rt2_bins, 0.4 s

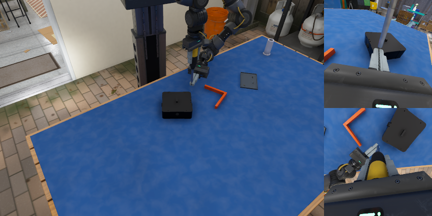R 444 63 242, -2 3 -100, 34 -94 -3, 36. L 433 75 83, 69 -69 -22, -71 -71 0, 2. Base. Camera 1326 -392 873, -68 22 -70, 33 94 -2

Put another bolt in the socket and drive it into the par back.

0 129 128 121 128 128 128 255 128 128 129 128 128 128 254 128 128 128
